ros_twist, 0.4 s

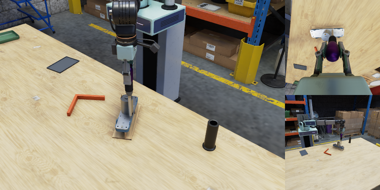R 597 508 232, -2 1 -100, 83 55 -1, 34. Base. Camera 1174 1113 753, -59 -56 -58, -68 73 0

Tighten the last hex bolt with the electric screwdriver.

twist: {linear: {x: 0.026, y: 0.007, z: 0.017}, angular: {x: 0.01, y: -0.02, z: 0.00}}
gripper: {position: 0.000}
cmd_vel: {linear: {x: 0.000, y: 0.000}, angular: {z: 0.000}}
